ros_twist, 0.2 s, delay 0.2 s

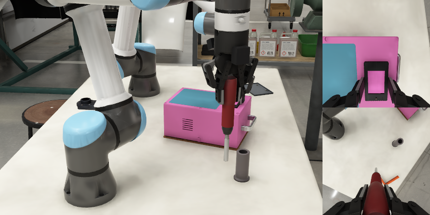R 439 -481 343, 0 0 -100, 87 49 0, 37. L 463 -16 157, 1 0 -100, 96 -27 1, 48. Camera 427 -1422 690, -14 91 -38, 99 15 -2

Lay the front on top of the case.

right_twist: {linear: {x: 0.000, y: 0.000, z: 0.000}, angular: {x: 0.00, y: 0.00, z: 0.00}}
right_gripper: {position: 0.027}
left_twist: {linear: {x: 0.000, y: 0.000, z: 0.000}, angular: {x: 0.00, y: 0.00, z: 0.00}}
left_gripper: {position: 0.062}
